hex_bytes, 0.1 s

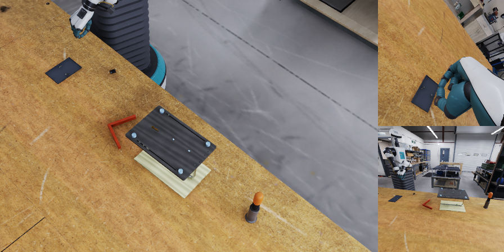R -402 1467 1517, -12 99 7, -63 -2 -77, 0, tips 18 39 106, 19 52 108, 7 43 70, -10 41 63, -21 39 57. Base. Camera 1703, 4 81 58, 100 -5 0

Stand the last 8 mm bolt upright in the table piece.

800800800800800800FE680080080080080080080080080080080080080080080083D819800
